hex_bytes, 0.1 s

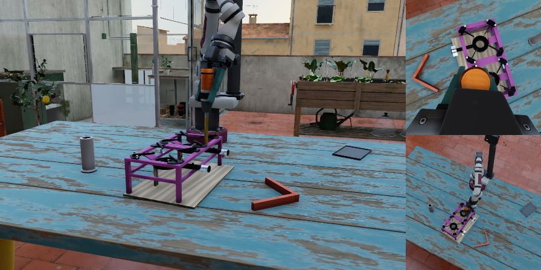R 7 125 932, -31 89 -32, -73 -1 68, 35. Camera 364, 0 24 97, 100 -1 0

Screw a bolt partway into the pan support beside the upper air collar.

7FA80080B800800800B12
